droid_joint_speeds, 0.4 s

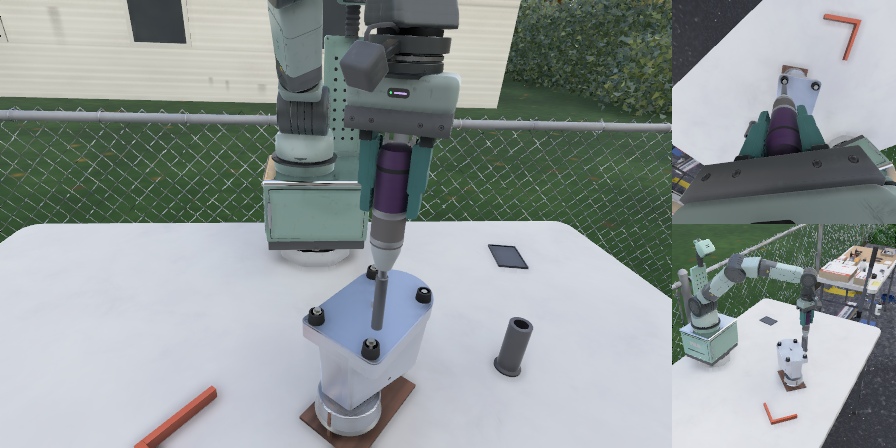R joints 9 41 33 64 -21 81 -136, 572 50 398, 0 0 -100, -40 -92 0, 37. Camera 923 -43 551, -89 10 -45, 9 100 4

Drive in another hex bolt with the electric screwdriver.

[0.01, 0.04, -0.01, -0.03, -0.01, 0.00, -0.03, 0.72]
